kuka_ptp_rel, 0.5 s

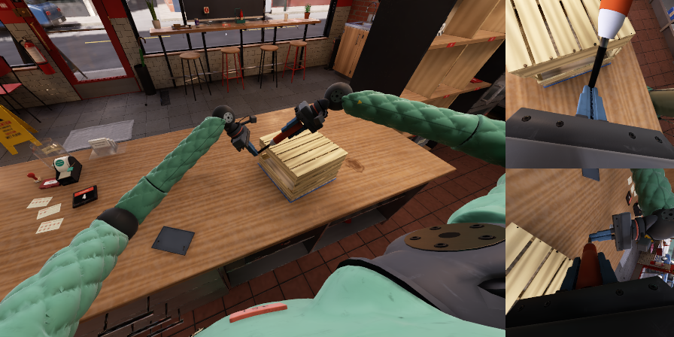R joints 30 81 -32 122 -73 54 -127, 643 -380 1100, 29 64 -71, 30 64 71, 30. L joints 53 6 -58 90 76 -87 134, 698 -264 987, -25 -52 -82, -90 43 0, 2. Torso joints 762. Base. Head -21 46. Camera 138 -37 1522, 64 -25 -73, -36 -93 0

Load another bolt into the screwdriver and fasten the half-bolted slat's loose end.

R: PTP_REL {A1 -0.01, A2 0.01, A3 0.01, A4 -0.04, A5 0.05, A6 0.00, A7 -0.06}
R: GRIP(21.4)
L: PTP_REL {A1 -0.29, A2 0.41, A3 0.05, A4 0.11, A5 0.00, A6 0.07, A7 -0.38}
L: GRIP(0.0)
